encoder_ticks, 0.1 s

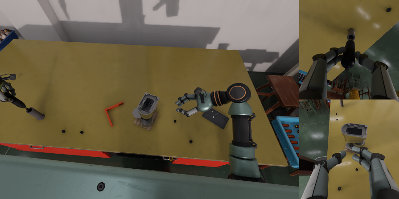R joints 5 11 113 63 -101 28, 439 -101 261, 6 77 -64, 100 -8 0, 14, tips 0 -16 146, 12 15 146, -12 15 146. L joints 34 56 45 34 -90 -3, 430 748 237, -5 17 -98, -84 -54 -5, 23, tips 0 21 145, 12 -16 146, -12 -22 147. Torso joints 811. Base. Camera 123 9 799, 54 5 -84, 10 -100 0
2110,2179,3333,2766,904,2364,14,0,-16,146,12,15,146,-12,15,146,2433,2687,2564,2436,1021,2012,23,0,21,145,12,-16,146,-12,-22,147,811,0,0,2048

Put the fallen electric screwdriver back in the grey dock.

2110,2180,3333,2767,904,2363,14,0,-16,145,12,15,147,-12,15,147,2430,2685,2559,2436,1029,2011,8,0,12,142,12,-14,144,-12,-8,143,811,0,0,2048
